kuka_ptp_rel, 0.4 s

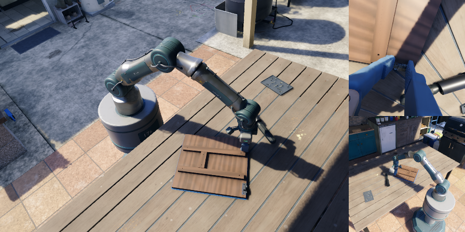R joints -14 49 76 11 58 -25, 654 200 788, -9 15 -98, -54 82 18, 30. Torso joints 58. Base. Camera 1044 -437 1770, -57 40 -72, 69 71 -15

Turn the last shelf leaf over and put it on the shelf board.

PTP_REL {A1 -0.20, A2 0.02, A3 -0.13, A4 0.00, A5 0.08, A6 0.21}
GRIP(26.1)
